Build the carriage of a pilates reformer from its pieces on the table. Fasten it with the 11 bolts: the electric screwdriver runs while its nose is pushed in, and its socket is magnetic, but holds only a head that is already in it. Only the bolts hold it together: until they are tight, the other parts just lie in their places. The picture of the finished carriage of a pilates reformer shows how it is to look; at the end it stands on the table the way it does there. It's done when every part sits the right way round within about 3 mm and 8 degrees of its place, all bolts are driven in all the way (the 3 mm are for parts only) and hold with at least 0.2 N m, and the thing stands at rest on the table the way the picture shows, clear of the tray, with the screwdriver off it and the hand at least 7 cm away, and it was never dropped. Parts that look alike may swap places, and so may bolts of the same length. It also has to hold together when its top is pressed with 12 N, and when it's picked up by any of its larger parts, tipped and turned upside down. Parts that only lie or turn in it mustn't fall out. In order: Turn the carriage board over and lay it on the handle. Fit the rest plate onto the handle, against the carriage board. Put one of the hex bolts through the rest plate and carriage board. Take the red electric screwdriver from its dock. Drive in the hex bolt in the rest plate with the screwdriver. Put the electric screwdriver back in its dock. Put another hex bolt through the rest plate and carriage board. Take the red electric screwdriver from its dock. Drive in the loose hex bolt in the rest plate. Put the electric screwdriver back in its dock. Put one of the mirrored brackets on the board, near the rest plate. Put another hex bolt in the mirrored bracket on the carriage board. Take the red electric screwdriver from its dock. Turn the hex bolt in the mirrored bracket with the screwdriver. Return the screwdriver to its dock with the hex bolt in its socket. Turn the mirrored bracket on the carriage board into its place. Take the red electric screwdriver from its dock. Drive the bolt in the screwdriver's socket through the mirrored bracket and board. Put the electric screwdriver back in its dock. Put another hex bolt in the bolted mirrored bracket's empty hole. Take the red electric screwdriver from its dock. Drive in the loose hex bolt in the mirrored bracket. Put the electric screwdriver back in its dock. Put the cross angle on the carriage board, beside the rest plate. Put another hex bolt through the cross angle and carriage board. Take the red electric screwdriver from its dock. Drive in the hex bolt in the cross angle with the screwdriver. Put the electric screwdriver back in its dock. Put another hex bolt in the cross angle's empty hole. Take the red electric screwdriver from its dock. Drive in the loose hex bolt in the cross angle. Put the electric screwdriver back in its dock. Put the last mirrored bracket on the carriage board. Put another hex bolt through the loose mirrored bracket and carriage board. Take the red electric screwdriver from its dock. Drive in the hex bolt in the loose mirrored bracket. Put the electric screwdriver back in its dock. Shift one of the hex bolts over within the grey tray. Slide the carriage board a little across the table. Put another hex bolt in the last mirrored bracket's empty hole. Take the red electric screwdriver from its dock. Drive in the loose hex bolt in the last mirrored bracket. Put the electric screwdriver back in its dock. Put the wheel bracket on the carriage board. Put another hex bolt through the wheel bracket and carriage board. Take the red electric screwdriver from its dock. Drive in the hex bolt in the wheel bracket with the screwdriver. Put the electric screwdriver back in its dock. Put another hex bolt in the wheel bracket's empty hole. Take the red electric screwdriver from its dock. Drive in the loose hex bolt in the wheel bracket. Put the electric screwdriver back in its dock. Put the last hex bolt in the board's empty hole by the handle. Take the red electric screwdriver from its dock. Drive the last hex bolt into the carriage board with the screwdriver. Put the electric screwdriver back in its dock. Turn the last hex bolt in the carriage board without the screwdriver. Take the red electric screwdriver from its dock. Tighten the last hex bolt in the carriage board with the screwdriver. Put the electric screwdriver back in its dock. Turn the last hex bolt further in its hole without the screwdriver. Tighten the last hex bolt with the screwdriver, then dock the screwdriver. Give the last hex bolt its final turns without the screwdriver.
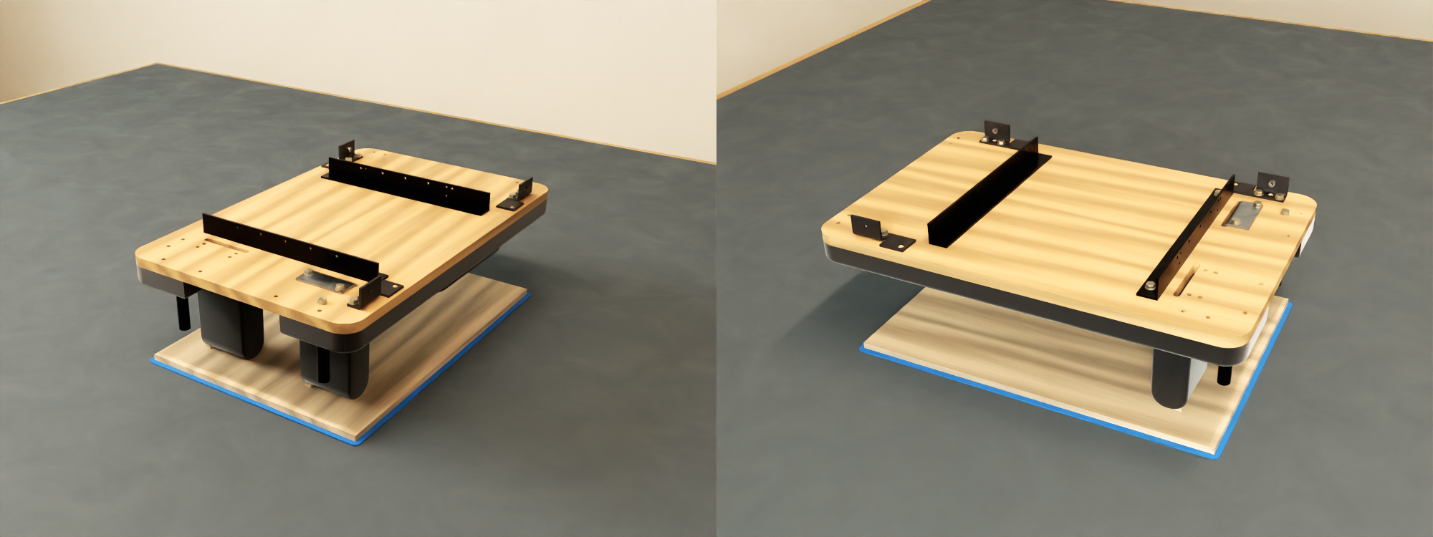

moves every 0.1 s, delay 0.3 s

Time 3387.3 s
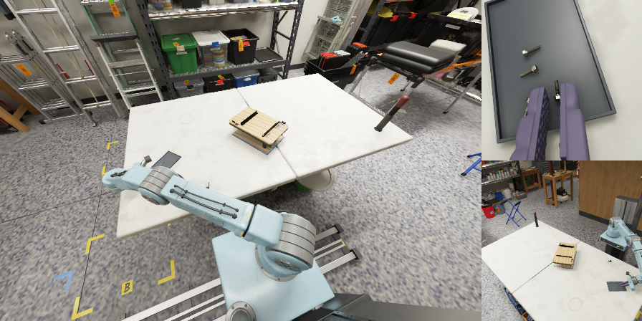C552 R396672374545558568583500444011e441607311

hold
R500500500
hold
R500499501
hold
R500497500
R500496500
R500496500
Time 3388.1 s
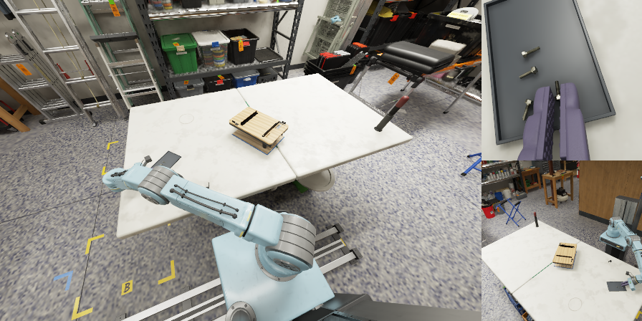C552 R396672374545558568583500444007e441607311

hold
hold
hold
hold
hold
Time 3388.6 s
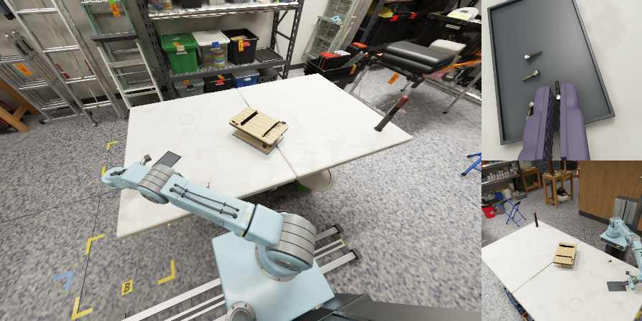C552 R396671374545558568583500444007e441606311

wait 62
R500498500
R500492501
R501486505
R505485515499499502500
R510486525498498505500
R512489532498497506500
R511495532498497506500
R509505523498498505500
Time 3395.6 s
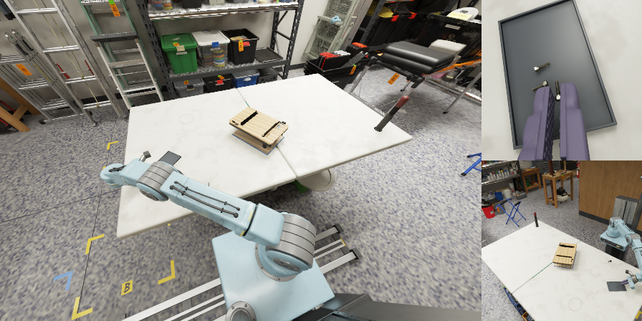C552 R397666377544558568583501445007e442601313

R506510513
R502511506
R501508502
R500505500
R500503501
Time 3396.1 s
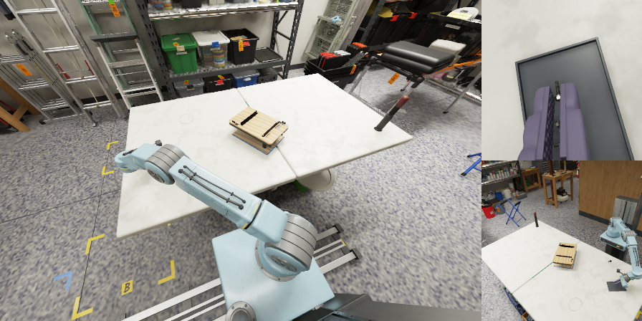C552 R402665390536564568585507448007e448595322

hold
hold
hold
hold
hold
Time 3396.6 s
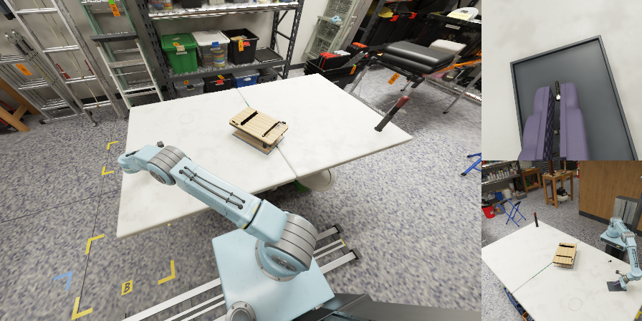C552 R403668391536564568585507448007e448597323

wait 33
R500501500
R500503500
R500505500
R500506500
R500505500
R499504500
R499503500
R500502500
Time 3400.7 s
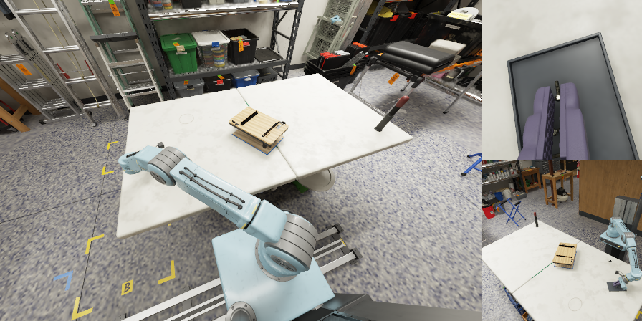C552 R403670391536564568585507448007e447598323

R500501500
R500501500
R500502500
hold
R501501500
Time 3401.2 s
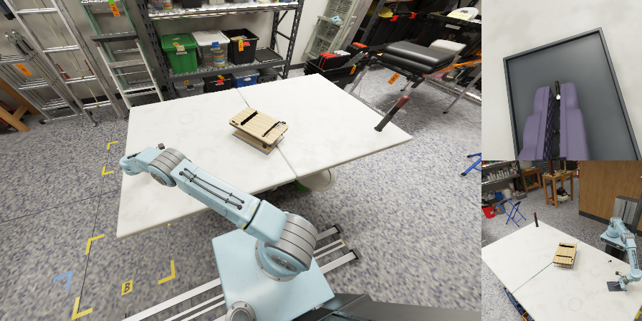C552 R403671391536564568585507448007e447600323

R501501500
R500502500
R499502500
R499502500
R500502500500500500497
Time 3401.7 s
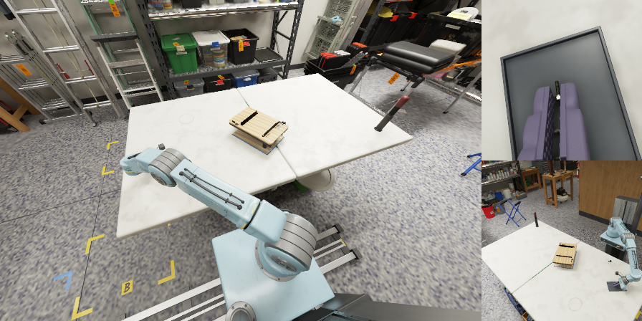C552 R403672391536564568585507448007e447600323

R500500500
hold
hold
hold
hold
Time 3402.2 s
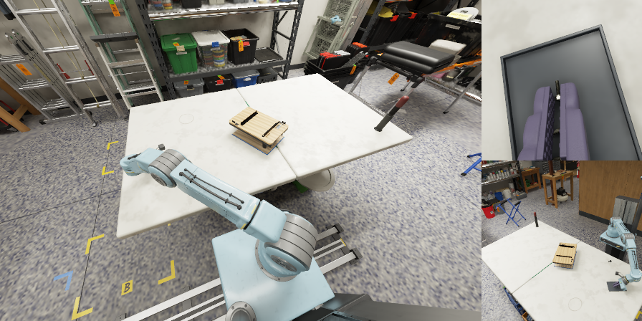C552 R403673391536564568585507448007e447601323

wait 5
R500500500500500500504
hold
hold
hold
hold
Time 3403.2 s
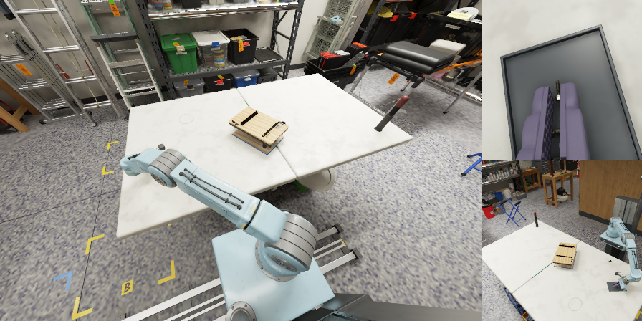C552 R403673391536564568585507448011e447601323

R501500500
R501498499
R501496499
R500495500
R499494500
R500492499
R500494499
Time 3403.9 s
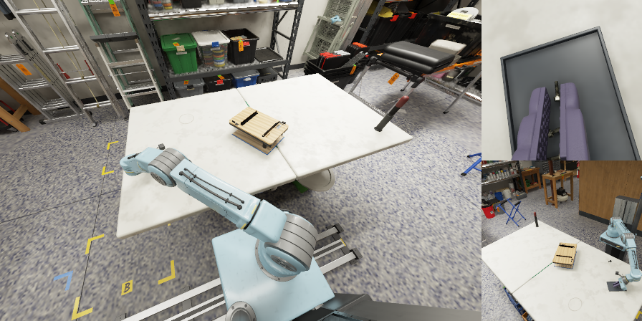C552 R403672391536564568585507448010e447599323

hold
hold
hold
hold
hold
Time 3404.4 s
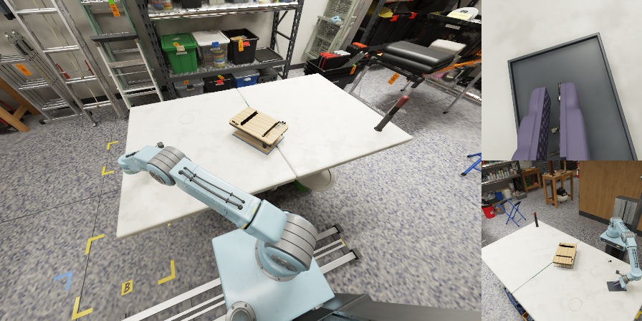C552 R403669391536564568585507448010e447597323

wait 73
R500498500
R501493500
R503487501500501502504
R510483506501505507500
R519484512501511513500
R528488517502516518497
R534491519502520522500
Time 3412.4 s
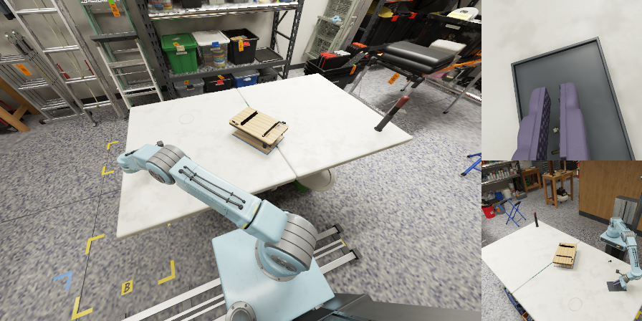C552 R403666391536564568585508448011e448594323

R537492520502522523500
R538491522502524523500
R537491521502524522500
R537490521502525521500
R538490523501526520500e533482521
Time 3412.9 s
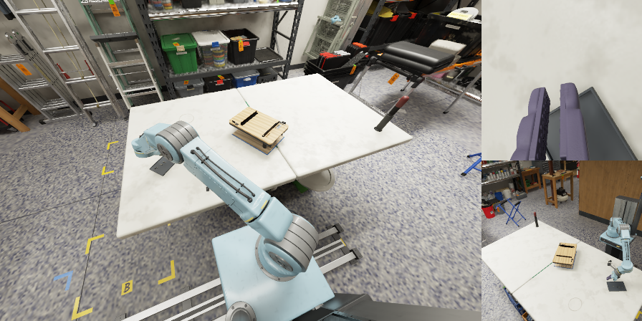C552 R419659400532574560557536426011e460578331

R538491523501526520500
R537492524500526519500
R537491524500527518500
R537490523500527517500
R538490520499528517500
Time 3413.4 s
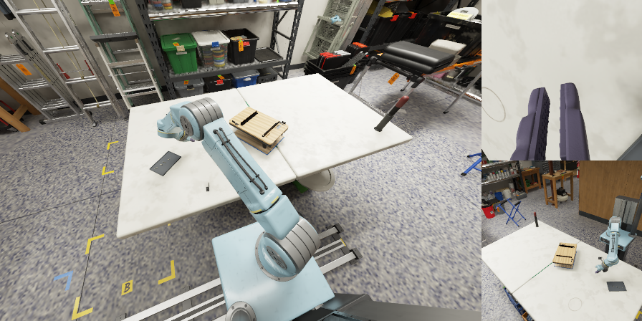C552 R440655411526583549499550414011e477567342

R540491521499529516500
R539492521499529515500
R538493520498529514500
R538492520497529513500
R538493520497529512500
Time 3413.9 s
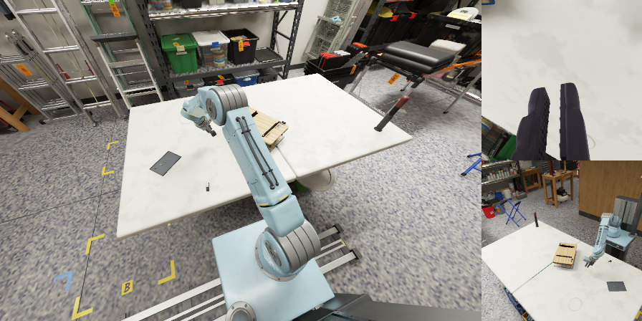C552 R461649424520591536440540430011e494562350

R537493520497530512500
R538492521496531511500
R538491522496531510500e525513515
R537490521496530509500
R539491521495531508500
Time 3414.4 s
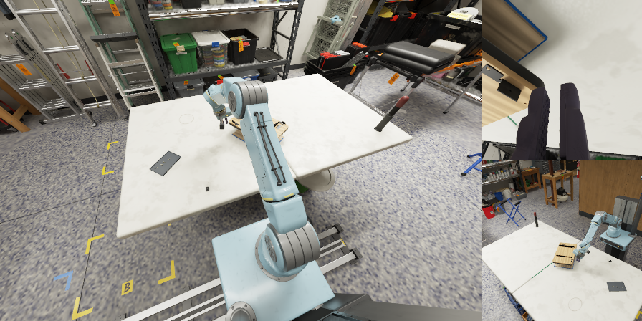C552 R482645434512597522405518475011e509563357

R538491522494531507500
R535492521494529506500
R529494517496524504500
R524495514496520503500
R519499511497515502500
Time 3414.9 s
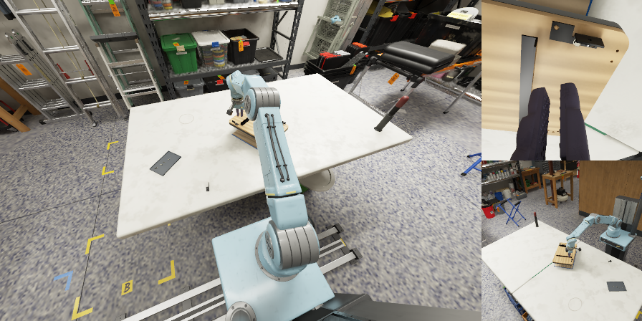C552 R503640446505600508405502533011e520573365

R513508508498511502500
R507511504499507501500
R502511501
R500508499
R499504499
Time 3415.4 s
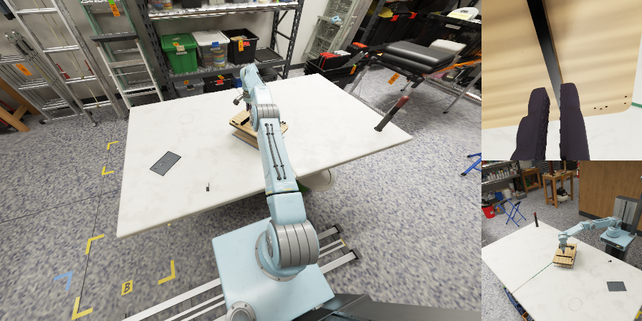C552 R515639453500600501423499563011e524592372

R499503500
hold
hold
hold
hold
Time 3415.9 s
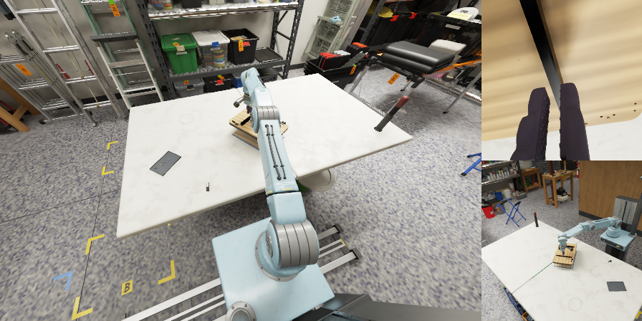C552 R515643453500600500424500565011e525592372

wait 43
R500504500
R500510500
R500514499
R500512499500500501500
R500509499
R500509499
R500506499
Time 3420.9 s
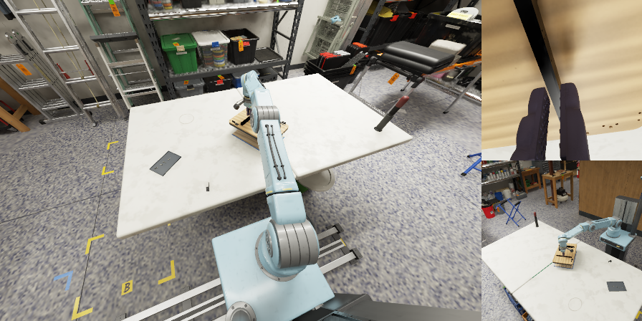C552 R515647453500600500424500565011e525592372

R501502499
R502500499
hold
hold
R501500500500500499489
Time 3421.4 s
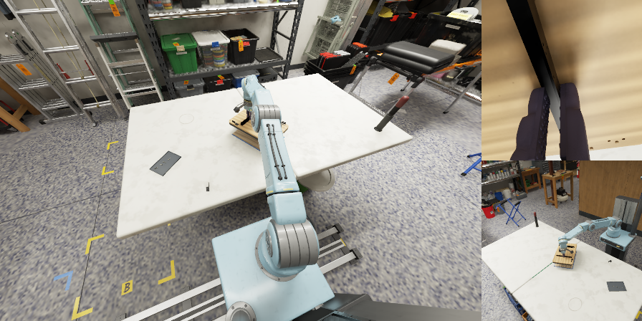C552 R515650453499600500424499565011e526591372

hold
hold
hold
hold
hold
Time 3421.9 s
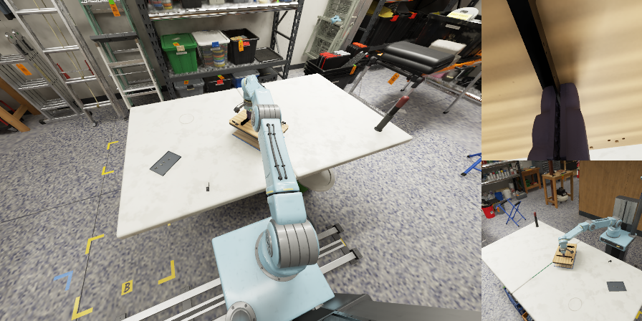C552 R516650453500600501424499565002e526591372

hold
hold
hold
R500499500
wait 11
R501499499
R502499498
hold
R503500498
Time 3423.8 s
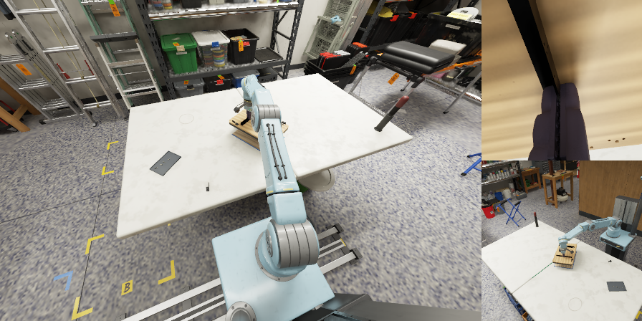C552 R516650452500600501424500565001e526591372

R504500497
hold
R505501496
hold
R506501495
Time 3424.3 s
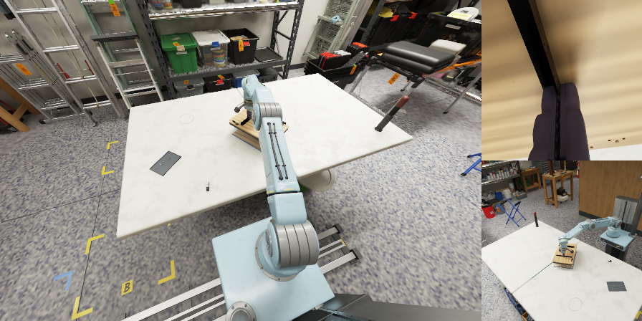C552 R516650452499600501424499565001e526589371

R507501494
R508502494
R509503493
R506500496499500500500
R504500497
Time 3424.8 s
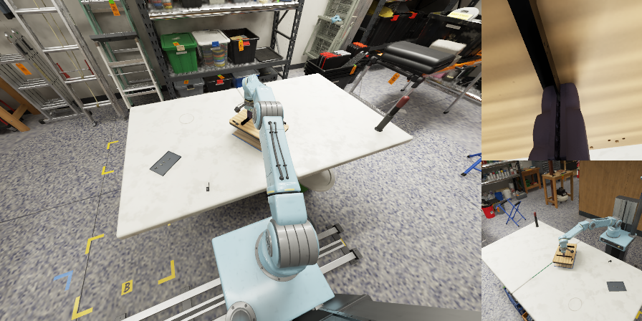C552 R516650451499600502424498565001e527587371

R505499496
R506500496
R505500496
R505500496
R505500497
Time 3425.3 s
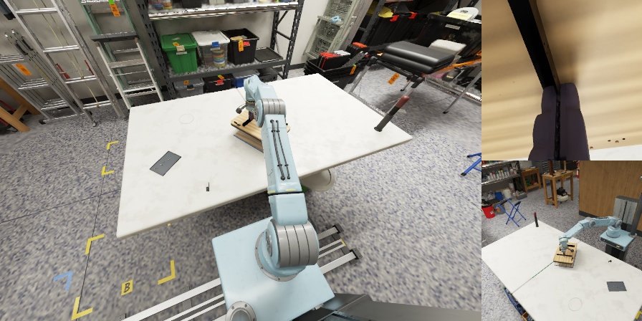C552 R518650450499600501424499564001e528584370

hold
R503500498
hold
hold
hold
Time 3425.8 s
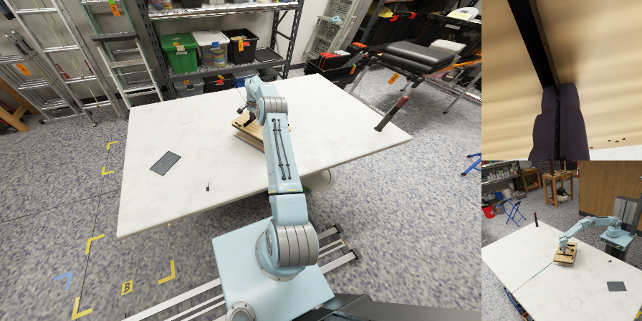C552 R520650449499600501424499565001e529582369

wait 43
R504500498
R505500497
R507500496
R508500495
R510500493
R511499492
R512500491
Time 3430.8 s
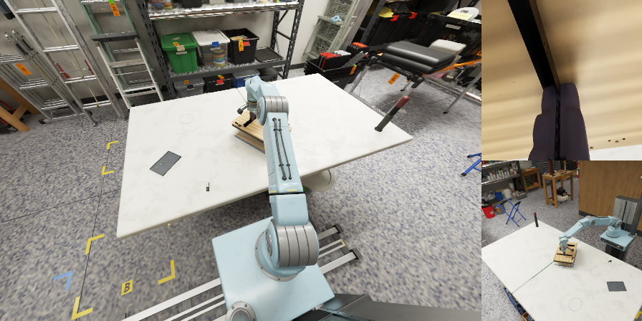C552 R520650448499600501424498564001e530581369

R510500493
R506500496
R506499495
R507499495
R507499496
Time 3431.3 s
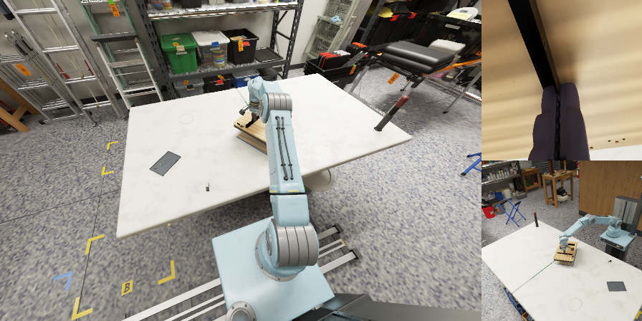C552 R523650446499600500424499565001e532577368

R506499496
R506500496
R507500495
R507500495
R507499495
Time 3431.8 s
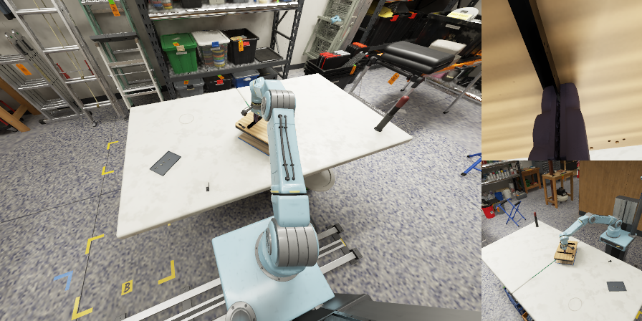C552 R525650444499600501424499565001e533574367

R507499495
R506499495
R505499495
R505500496
R507500496
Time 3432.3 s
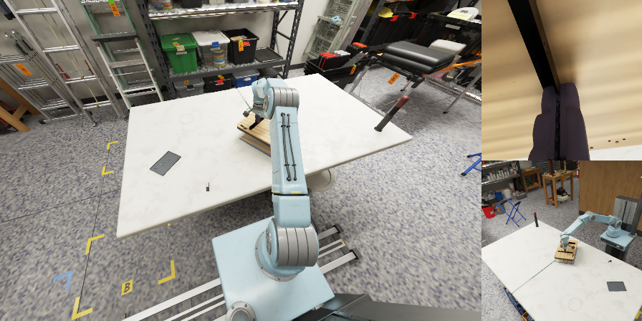C552 R528650442499600501424499565001e535571365

R507500495e507497498
R507500495
R506500496
R505500497
R505500497
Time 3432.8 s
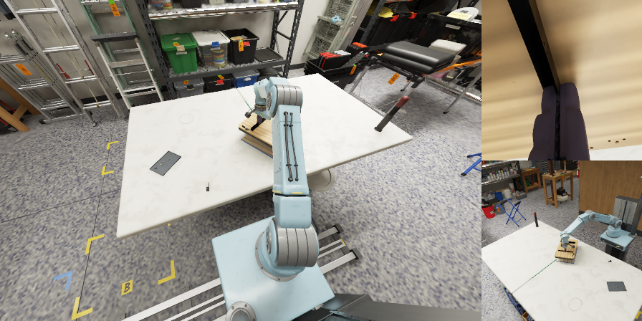C552 R530650440499600500424499565001e537569364

R505500497
R505500497
R504500497
R504500497
hold
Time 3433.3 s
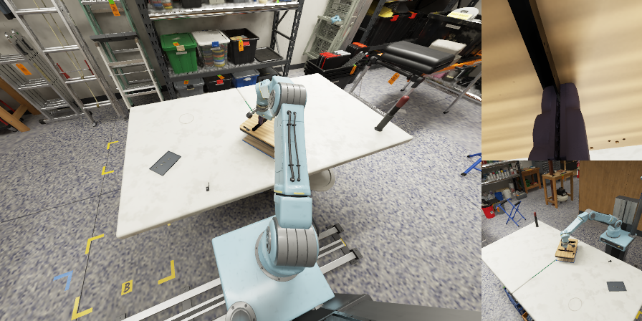C552 R532650438499600501424499565001e539568363

hold
hold
hold
R501500500
hold
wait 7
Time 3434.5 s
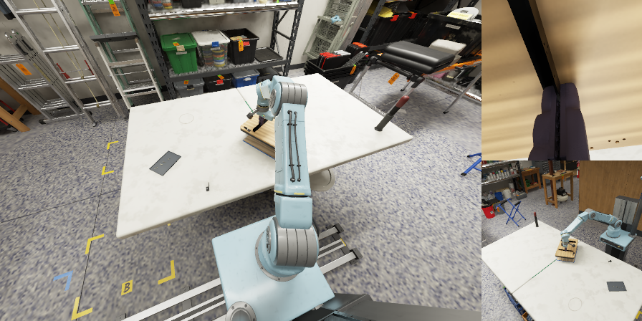C552 R533650438499600500424499565001e539567363

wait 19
R501501500500501500514
R501501500500501500503
hold
hold
hold
R501500500
hold
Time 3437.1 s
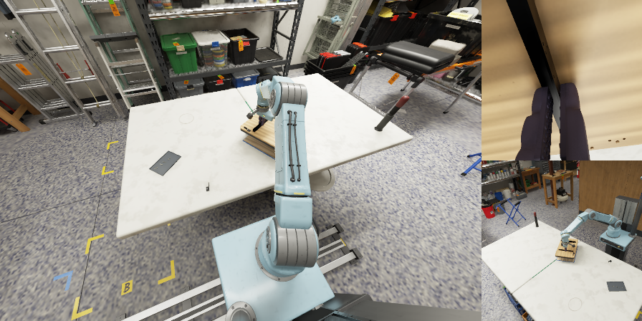C552 R533650438499600500424499565008e539567363

R500498501
R500496501
R500492501
R500488500
R499486499
R499486499
R500491500
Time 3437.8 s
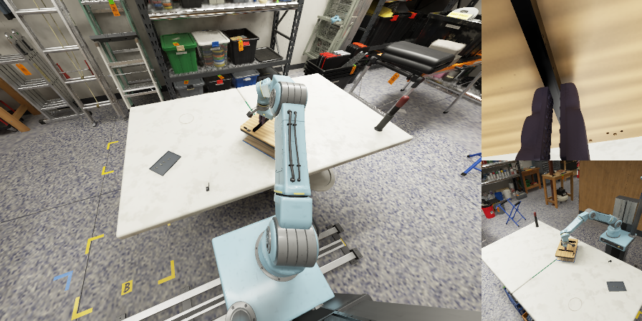C552 R533647438499600500424499565008e539567363

hold
hold
hold
hold
hold
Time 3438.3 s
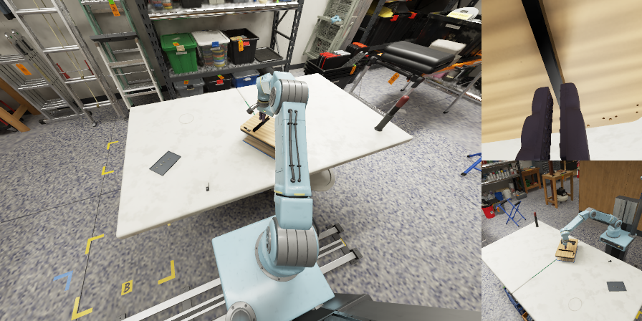C552 R532643438499600500424499565008e538564362

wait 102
R499497500500499500500
R496491499500497499500
R490490496502493498506
R480496491503486497500
R470501487504479496500
R463502485505473494497
R457502484505470492500
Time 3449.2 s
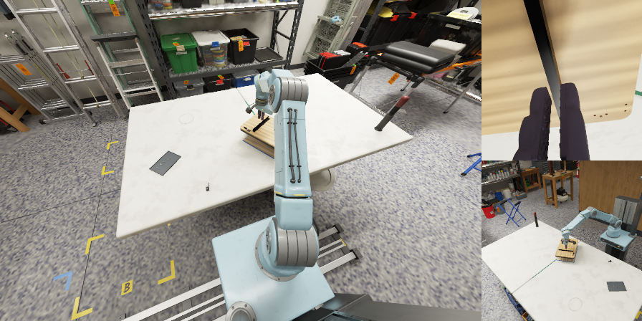C552 R529640437501600502419500559015e537562360

R454502483505469491500
R452503482505468490500
R454502483504468488500e472491489
R455502484503469487500
R455502482502469487500
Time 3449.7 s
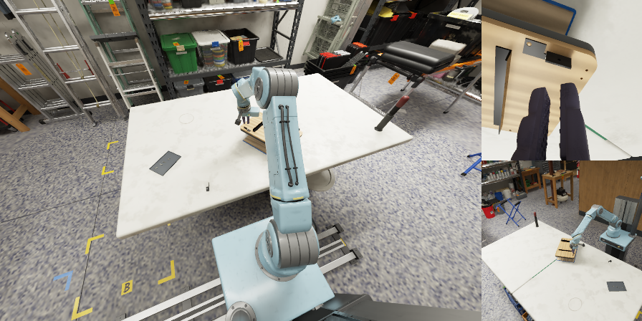C552 R507641428511598515401510509011e526553354

R455502482501469486500
R455503483501470485500
R454505483500470484500
R455504483499471483500
R454504483499471482500
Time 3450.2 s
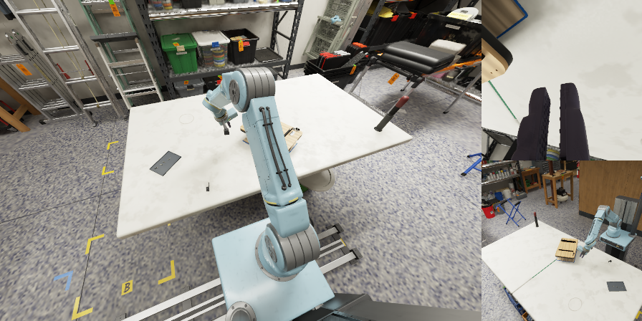C552 R482643419522593529418534453011e509551348

R454502483498472482500
R454502482498473481500
R453503481497473480500
R453504481496473479500
R455504484496475478500
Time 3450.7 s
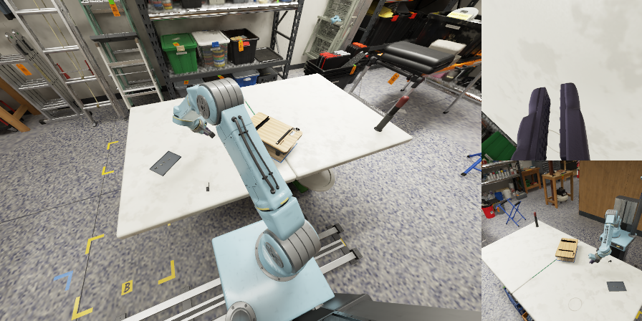C552 R457644410533585542470551420011e489555341

R456505485496476478500
R455505484495476477500
R456504483494476476500
R455504482493477475500
R455508482493479475500
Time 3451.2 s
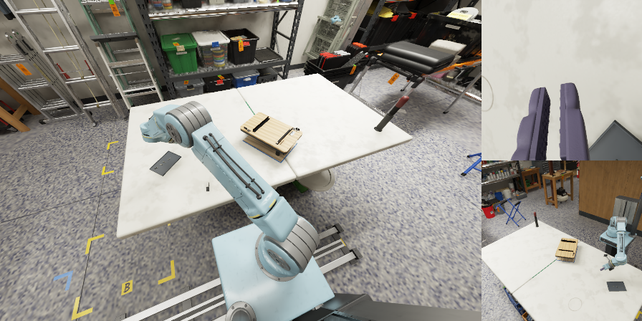C552 R432647401542573554532544416011e469566333

R457517484494481477500
R465526487495485480500
R478534492496490487500
R490535496498495494500
R498529500
